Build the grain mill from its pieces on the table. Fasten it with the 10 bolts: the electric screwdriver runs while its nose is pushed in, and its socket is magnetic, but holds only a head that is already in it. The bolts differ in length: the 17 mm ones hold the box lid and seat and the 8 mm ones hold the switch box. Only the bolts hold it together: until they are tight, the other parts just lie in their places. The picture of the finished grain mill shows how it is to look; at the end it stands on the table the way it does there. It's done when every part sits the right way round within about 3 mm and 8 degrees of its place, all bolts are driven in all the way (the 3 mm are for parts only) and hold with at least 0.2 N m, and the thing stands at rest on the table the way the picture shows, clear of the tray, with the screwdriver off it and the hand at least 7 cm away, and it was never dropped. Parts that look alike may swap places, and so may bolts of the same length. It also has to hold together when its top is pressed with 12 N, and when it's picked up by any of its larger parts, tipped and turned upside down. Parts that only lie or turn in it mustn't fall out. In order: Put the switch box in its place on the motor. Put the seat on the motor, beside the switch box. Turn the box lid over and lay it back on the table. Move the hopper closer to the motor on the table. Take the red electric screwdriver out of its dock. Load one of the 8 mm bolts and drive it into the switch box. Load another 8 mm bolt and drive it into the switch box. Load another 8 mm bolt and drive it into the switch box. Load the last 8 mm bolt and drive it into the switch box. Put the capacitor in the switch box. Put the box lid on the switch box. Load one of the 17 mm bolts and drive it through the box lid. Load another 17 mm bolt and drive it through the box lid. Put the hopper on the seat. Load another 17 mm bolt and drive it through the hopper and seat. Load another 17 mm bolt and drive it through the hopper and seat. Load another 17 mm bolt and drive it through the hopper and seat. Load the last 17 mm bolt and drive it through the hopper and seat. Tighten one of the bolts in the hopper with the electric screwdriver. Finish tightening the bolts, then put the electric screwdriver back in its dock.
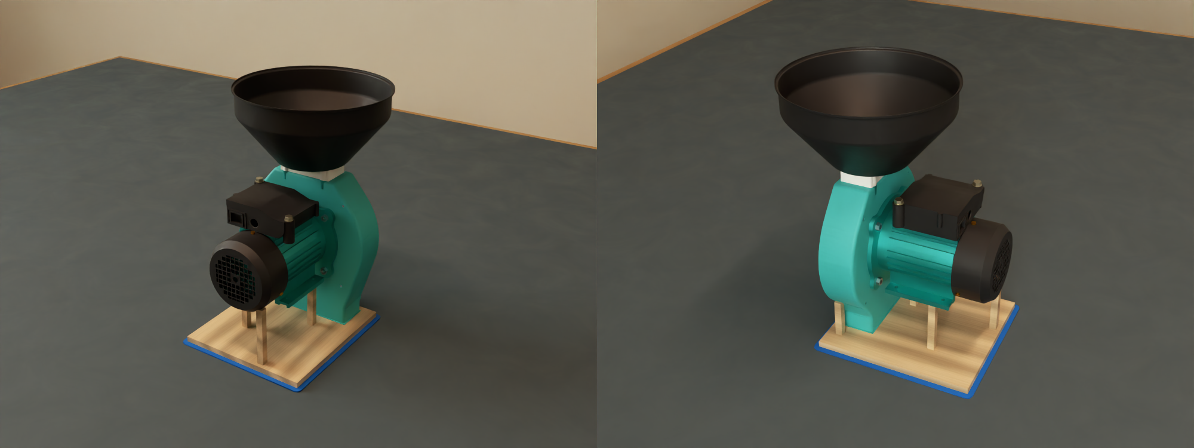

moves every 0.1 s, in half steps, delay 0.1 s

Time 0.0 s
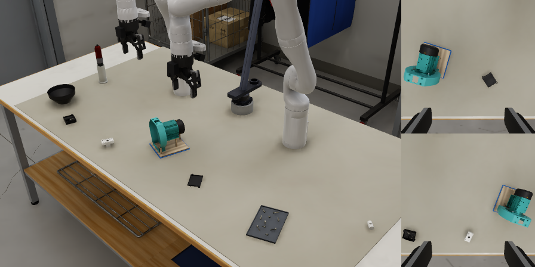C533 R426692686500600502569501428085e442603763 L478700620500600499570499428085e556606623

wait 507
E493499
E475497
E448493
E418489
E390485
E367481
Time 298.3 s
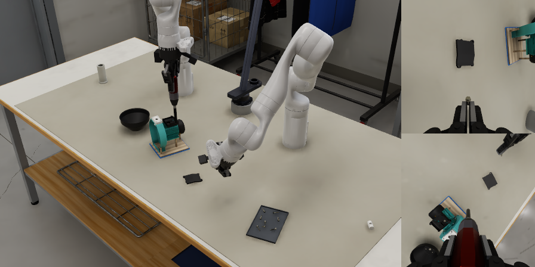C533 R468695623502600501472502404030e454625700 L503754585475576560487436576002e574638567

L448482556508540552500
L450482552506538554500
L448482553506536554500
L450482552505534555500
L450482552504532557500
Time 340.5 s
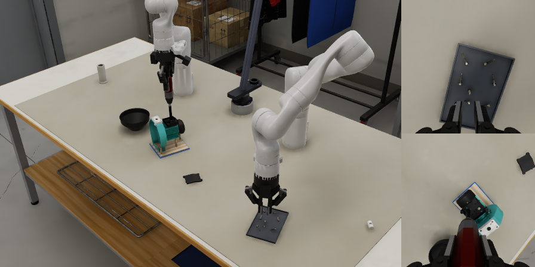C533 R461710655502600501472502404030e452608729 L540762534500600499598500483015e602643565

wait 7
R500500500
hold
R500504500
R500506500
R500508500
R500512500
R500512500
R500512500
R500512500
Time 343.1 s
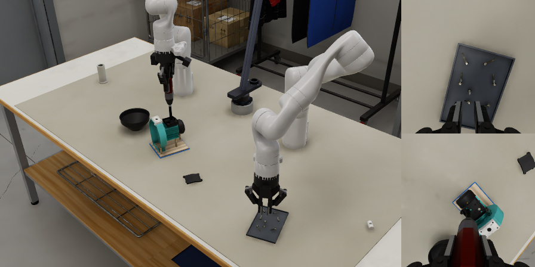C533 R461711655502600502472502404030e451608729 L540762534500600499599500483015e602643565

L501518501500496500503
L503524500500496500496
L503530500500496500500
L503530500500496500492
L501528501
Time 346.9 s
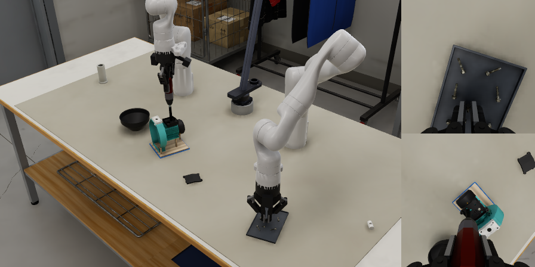C533 R461712655502600502472502404030e451608729 L542771535500600499599499487006e596642565

L514502508
L511510508
L507512504
L503512503500500500514
L500508500500500500505
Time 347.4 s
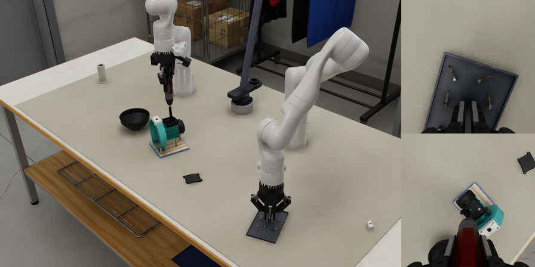C533 R461712655502600502472502404030e451608729 L544772537500600499599500487006e598641566

hold
hold
hold
hold
hold
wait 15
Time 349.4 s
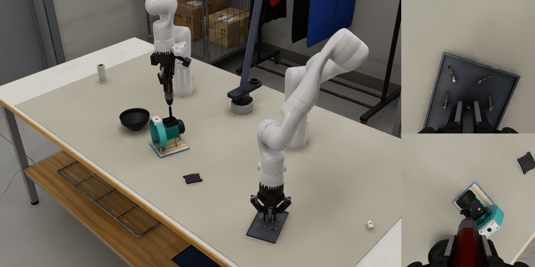C533 R461712655502600502472502404030e451608729 L544773537500600499599500487011e598641565

hold
hold
hold
hold
hold
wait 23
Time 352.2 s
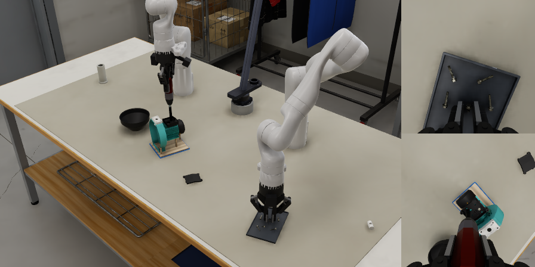C533 R461712655502600501472502404030e451608729 L544773537500600499599500487011e598641565

hold
hold
hold
hold
hold
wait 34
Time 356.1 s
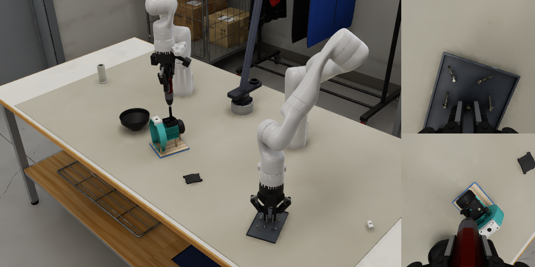C533 R461712655502600501472502404030e451608729 L544773537500600499599500487011e598641565

hold
hold
hold
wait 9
R499504501 L499494501
R499500501 L497486500500500500503
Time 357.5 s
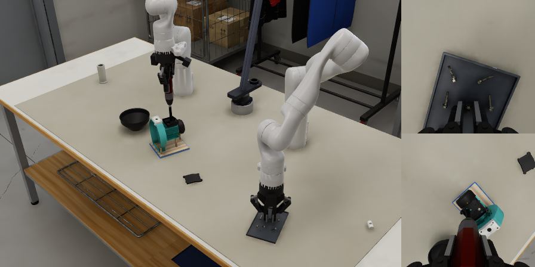C533 R461712655502600501472502404030e451608729 L544773537500600499599500487011e598641565

R499494501 L499476496500500500503
R499484501 L501470493500500500503
R500468497 L500466492500500500495
R501452490 L497464492500500500494
R507450476 L500468492
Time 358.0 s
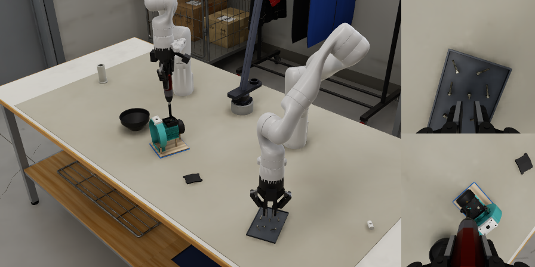C533 R460707654502600501472501404030e451608730 L544765535500600499599500487012e599639568

R509452462 L501476493
R513452443 L500488494
R516458429
R519464418
R519468418
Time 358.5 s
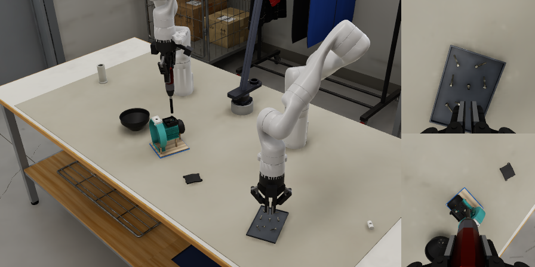C533 R464695641502600502472502404030e452612720 L544761534500600499599500487007e599637569

R519472423
R516476435
R512482450
R508488466
R505492483
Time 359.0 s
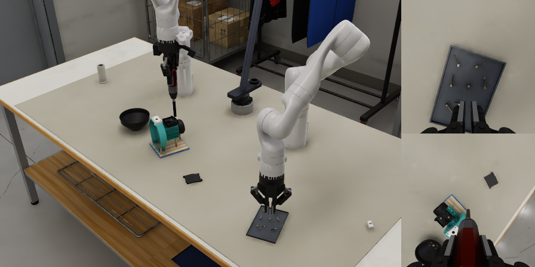C533 R468689625502600502472502404030e456623701 L544761534500600499599499487007e599637569

hold
hold
hold
hold
hold
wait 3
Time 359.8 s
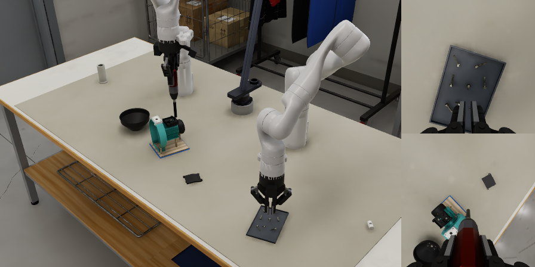C533 R468689623502600501472502404030e457625699 L544762534500600499599500487007e599637569

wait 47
L499504501
L500510500
L500518500500502500500
L500524500
L499530501
L501532501500502500500
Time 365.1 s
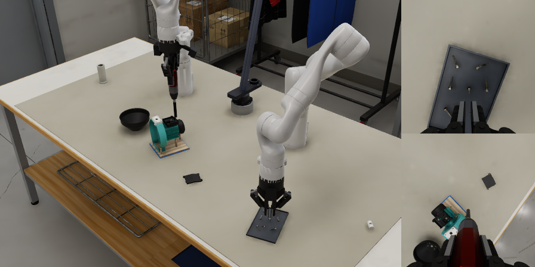C533 R468689623502600501472502404030e457625699 L544766534500600499599500486007e599638568

L503528500
L500522500
L500518500
L500514500
L500510500
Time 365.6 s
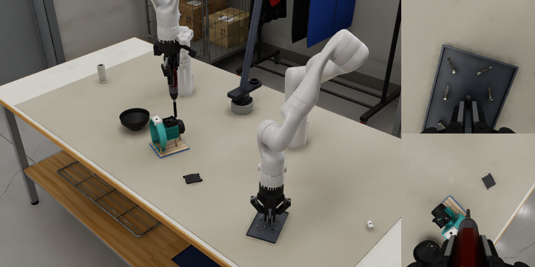C533 R468688623502600501472502404030e457625699 L544772534500600499599500485007e598642565

L500506500500500500493
hold
hold
hold
hold
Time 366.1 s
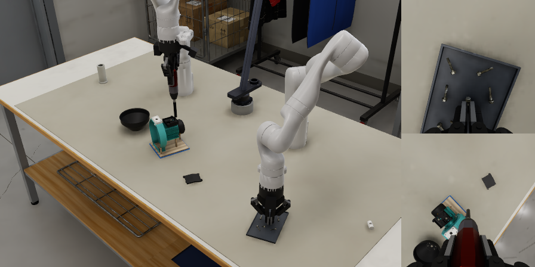C533 R468689623502600501472502404030e457625699 L544773534500600499599500485002e597643565

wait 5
L500502500
hold
hold
Le480484509
hold
hold
hold
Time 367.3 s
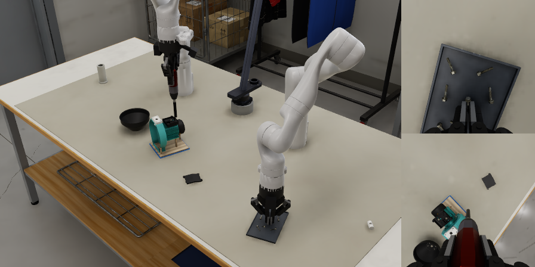C533 R468688623502600501472502404030e457625699 L544773534500600499599500485002e595641566

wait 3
R499500499 L500500500
R499502499 L500494500
R497508500 L496486504501500501500
R499512501 L490476510504498501500
R499514501 L482470521510496501500
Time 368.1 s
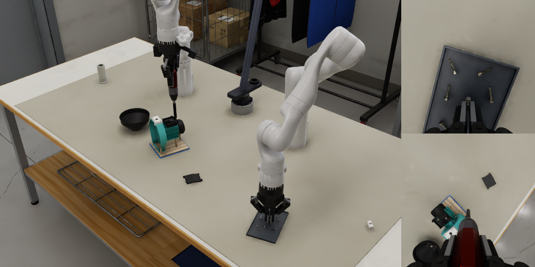C533 R467690623502600502472502404030e456625699 L543771535500600500599500486002e595640566

R499516501 L471466533514494503500
R499516501 L457468547520492503500
R497514500 L446472562527490504500
R499508501 L437478573533490504500
L435482576534490505500
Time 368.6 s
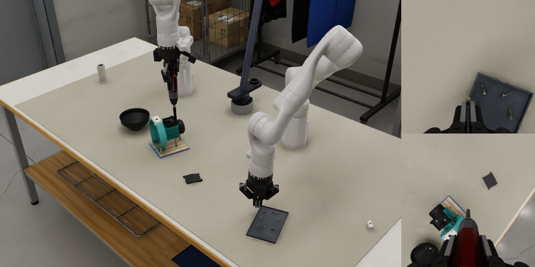C533 R467694623502600501472502404030e455624700 L534763547497599516600504493002e594639566

L433482577537488505500
L435478579535488504500
L433478580534488505500
L430480583534488505500
L430478580535486507500
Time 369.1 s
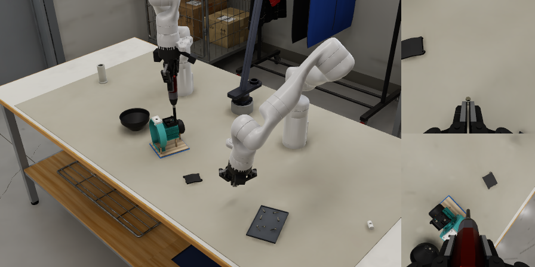C533 R467694623502600501472502404030e455624700 L516757567490589544599508505002e588646561

L430476580535486507500
L432478579534488505500
L430482577534488505500
L432482576534488505500
L430476575535486507500
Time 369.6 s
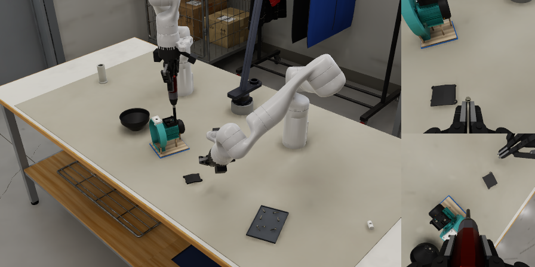C533 R467694623502600501472502404030e455624700 L498751588480572567598509520002e582656555

L430474577535488507500
L435476579534488505500
L435476579534486505500
L433478574534486505500
L439480569531488505500
